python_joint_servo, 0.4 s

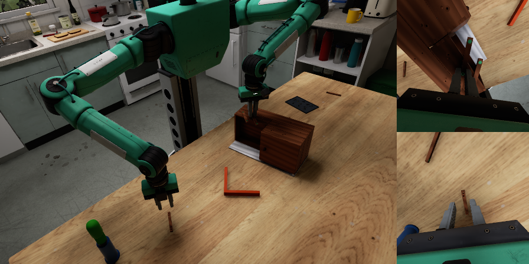R joints 74 79 -98 99 -98 67 -129, 486 -534 829, 0 0 -100, 48 88 0, 30. L joints 101 11 -111 108 95 -68 60, 457 -43 943, 0 0 -100, -56 -83 0, 9. Torso joints 659. Base. Camera 1002 -740 1544, -63 47 -61, 65 75 -10
right.servo_j([1.283, 1.379, -1.711, 1.728, -1.704, 1.162, -2.258])
right.gripper.move(0.030)
left.servo_j([1.764, 0.184, -1.946, 1.885, 1.654, -1.188, 1.051])
left.gripper.move(0.009)
torso.move(0.659)
base.move(0.000, 0.000, 0.000)

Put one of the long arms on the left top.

right.servo_j([1.283, 1.378, -1.711, 1.725, -1.703, 1.162, -2.259])
left.servo_j([1.752, 0.181, -1.958, 1.882, 1.633, -1.181, 1.057])
left.gripper.move(0.000)
